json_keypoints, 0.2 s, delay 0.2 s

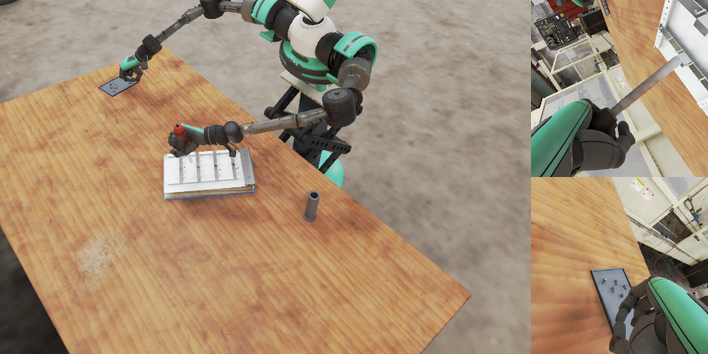R 572 -544 33, -3 -14 -99, 76 -64 6, 0, tips 18 40 106, 20 52 108, 7 45 66, -10 42 59, -21 40 54. L 754 65 178, 95 -7 -32, 8 100 4, 0, tips 35 -63 103, 20 -37 68, 5 -36 68, -9 -32 64, -22 -30 62. Base. Camera 1182 938 1115, -48 -48 -74, -75 66 6
{"right": {"points": [576.5, -527.5, 152.0, 564.7, -537.4, 32.6, 579.9, -550.3, 33.8], "thumb": [17.5, 39.7, 106.0], "index": [19.5, 52.4, 107.8], "middle": [6.6, 44.6, 66.1], "ring": [-9.8, 41.6, 59.1], "little": [-21.0, 40.2, 53.8]}, "left": {"points": [640.4, 73.0, 216.3, 754.7, 75.1, 178.5, 753.0, 55.2, 177.8], "thumb": [35.4, -63.5, 103.1], "index": [19.9, -37.3, 68.1], "middle": [5.4, -35.8, 68.3], "ring": [-9.3, -32.0, 63.9], "little": [-21.7, -30.4, 61.6]}, "base": [0.0, 0.0, 0.000]}

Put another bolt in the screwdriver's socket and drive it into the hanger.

{"right": {"points": [561.3, -483.3, 148.7, 552.8, -502.0, 30.1, 572.3, -506.4, 31.0], "thumb": [18.4, 41.8, 104.7], "index": [19.9, 49.8, 106.3], "middle": [6.6, 44.6, 66.0], "ring": [-10.0, 41.0, 59.3], "little": [-20.7, 40.2, 53.8]}, "left": {"points": [665.6, 25.7, 220.4, 768.0, 28.3, 157.1, 768.0, 8.4, 159.4], "thumb": [34.7, -65.3, 102.1], "index": [20.9, -45.3, 55.2], "middle": [5.2, -45.8, 58.4], "ring": [-10.2, -41.7, 54.2], "little": [-21.6, -39.4, 47.6]}, "base": [0.1, 0.1, 0.000]}
